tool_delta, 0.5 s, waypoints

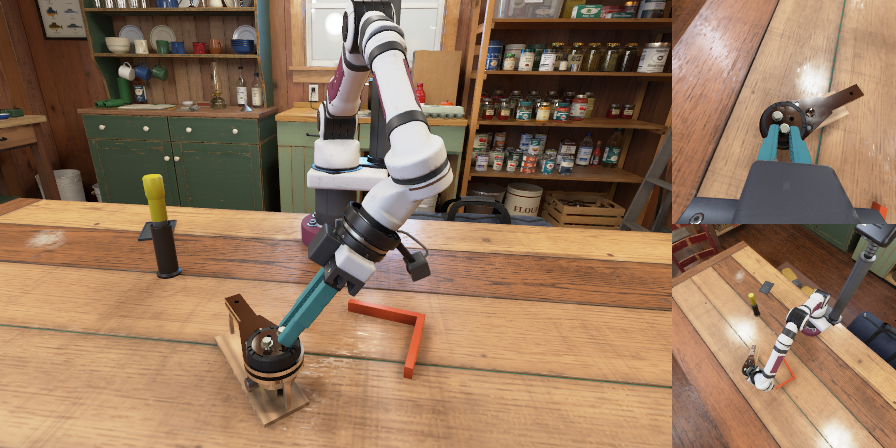R -53 292 374, -57 82 -3, -7 -1 100, 13. Camera 395, 0 38 93, 100 -1 0

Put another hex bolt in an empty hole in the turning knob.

R500500500500500500515
